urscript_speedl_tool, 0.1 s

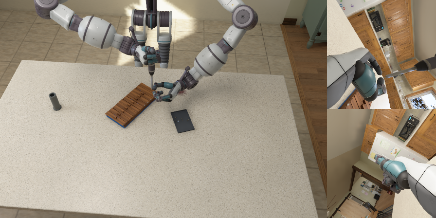R 23 958 1111, 98 -14 -14, -15 -8 -99, 0, tips 86 116 98, 32 46 83, 7 43 73. L -50 1195 1099, -98 -19 -7, -5 -8 100, 1, tips 24 -42 133, 27 -74 136, 8 -54 92. Base. Camera 1376, 1 77 63, 100 -1 0

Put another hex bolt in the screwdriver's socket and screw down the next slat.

speedl(in_tool([0.006, 0.017, -0.104, 0.04, -0.03, 0.02]), a=5) # right
rq_move(255) # right
set_thumb([0.000, 0.000, 0.000]) # right
set_index([0.000, 0.000, 0.000]) # right
set_middle([0.000, 0.000, 0.000]) # right
speedl(in_tool([0.000, 0.000, 0.000, 0.00, 0.00, 0.00]), a=5) # left
rq_move(252) # left
set_thumb([0.000, 0.000, 0.000]) # left
set_index([0.000, 0.000, 0.000]) # left
set_middle([0.000, 0.000, 0.000]) # left
set_base([0.000, 0.000, 0.00])
